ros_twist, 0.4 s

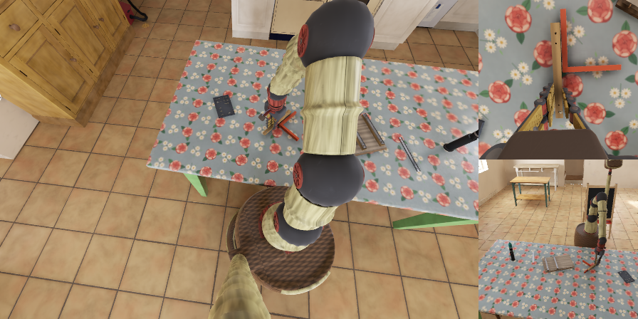R 511 -172 802, 6 -11 -99, -91 -40 -1, 16. Base. Camera 33 171 1623, 38 -13 -91, -31 -95 0

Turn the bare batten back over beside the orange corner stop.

twist: {linear: {x: 0.001, y: -0.004, z: -0.004}, angular: {x: 0.08, y: 0.06, z: 0.00}}
gripper: {position: 0.007}
cmd_vel: {linear: {x: 0.000, y: 0.000}, angular: {z: 0.000}}
